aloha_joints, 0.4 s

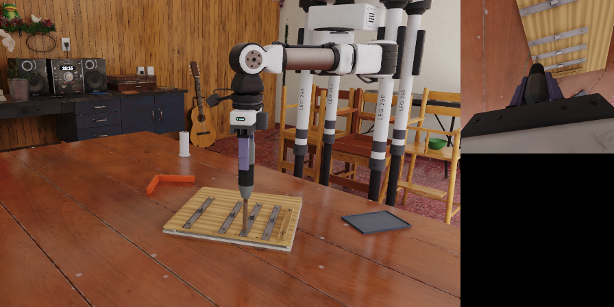R joints -47 92 91 79 -92 -90 35, 834 82 194, -1 1 -100, -92 -39 0, 34. Torso joints 687. Base. Camera 1497 557 439, -76 -60 -27, -62 78 2
[-0.821, 1.603, 1.583, 1.379, -1.597, -1.579, 0.614, 0.31, 0.687, 0.000, 0.000, 0.000]

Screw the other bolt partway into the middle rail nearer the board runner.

[-0.822, 1.597, 1.585, 1.380, -1.592, -1.573, 0.613, 0.00, 0.687, 0.000, 0.000, 0.000]
